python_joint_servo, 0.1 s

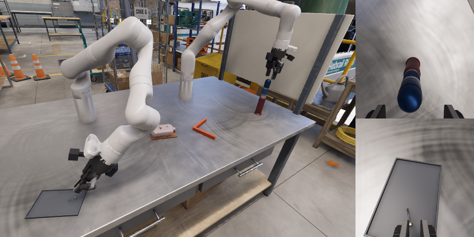R joints 32 64 40 78 5 62 -113, 575 -420 57, -17 -66 -73, -97 24 0, 13. L joints -60 36 -43 74 24 79 138, 472 635 264, 0 0 -100, 87 -50 0, 63. Camera 1053 -381 554, -71 47 -52, 52 85 6
right.servo_j([0.552, 1.110, 0.702, 1.368, 0.091, 1.077, -1.968])
right.gripper.move(0.013)
left.servo_j([-1.045, 0.631, -0.756, 1.285, 0.424, 1.385, 2.406])
left.gripper.move(0.063)

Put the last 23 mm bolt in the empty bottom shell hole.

right.servo_j([0.621, 1.121, 0.714, 1.439, 0.172, 0.990, -1.976])
